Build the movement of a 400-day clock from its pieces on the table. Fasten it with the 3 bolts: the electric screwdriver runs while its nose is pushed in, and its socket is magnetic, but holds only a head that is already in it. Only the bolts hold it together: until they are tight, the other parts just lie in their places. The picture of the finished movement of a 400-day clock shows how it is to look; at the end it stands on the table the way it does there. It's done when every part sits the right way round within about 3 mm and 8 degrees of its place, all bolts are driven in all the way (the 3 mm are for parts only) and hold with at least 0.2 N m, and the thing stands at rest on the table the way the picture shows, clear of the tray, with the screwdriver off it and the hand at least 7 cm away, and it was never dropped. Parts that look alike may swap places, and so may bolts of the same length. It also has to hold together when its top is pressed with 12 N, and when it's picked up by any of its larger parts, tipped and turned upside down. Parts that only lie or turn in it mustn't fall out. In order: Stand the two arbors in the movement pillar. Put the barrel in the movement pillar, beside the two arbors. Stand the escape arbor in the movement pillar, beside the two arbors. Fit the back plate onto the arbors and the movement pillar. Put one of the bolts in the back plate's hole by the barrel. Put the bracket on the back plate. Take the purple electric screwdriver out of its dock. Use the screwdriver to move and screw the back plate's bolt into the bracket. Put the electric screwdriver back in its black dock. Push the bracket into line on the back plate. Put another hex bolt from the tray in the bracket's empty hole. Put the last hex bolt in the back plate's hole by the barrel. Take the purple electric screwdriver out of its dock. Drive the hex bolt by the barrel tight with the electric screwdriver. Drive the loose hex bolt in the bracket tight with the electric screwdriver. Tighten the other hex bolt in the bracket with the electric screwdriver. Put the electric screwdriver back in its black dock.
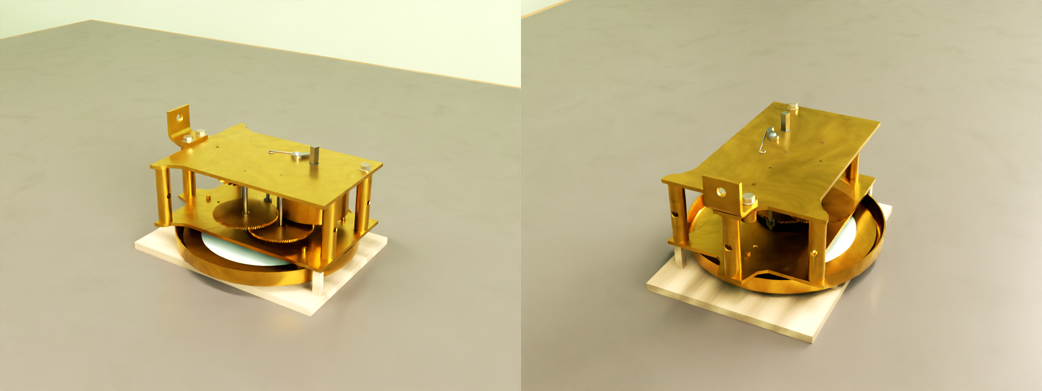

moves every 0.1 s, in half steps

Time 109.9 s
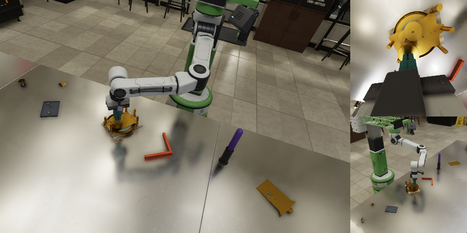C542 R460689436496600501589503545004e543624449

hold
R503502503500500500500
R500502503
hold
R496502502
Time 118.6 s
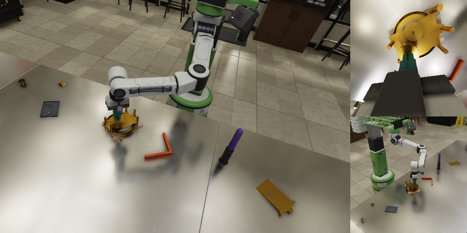C542 R460689436497600501589502545004e542624448

R504502498499500502500
R504502501
hold
R502502504
R499502504
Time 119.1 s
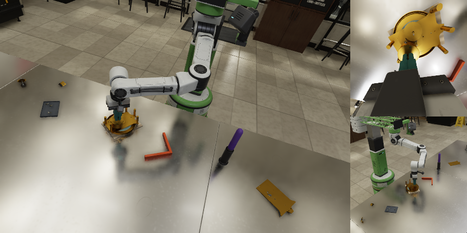C542 R460689436496600500589504545004e544624448

hold
R500504500
R498504499501500498500
R497504500498500496500
R496504502497500495500
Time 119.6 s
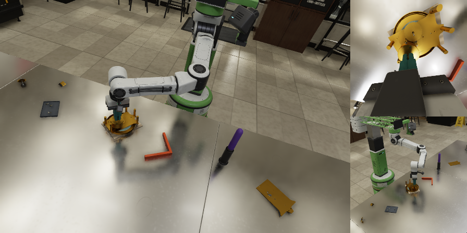C542 R460689436498600500589502545004e542623448

hold
hold
hold
hold
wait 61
R502502501502500504500
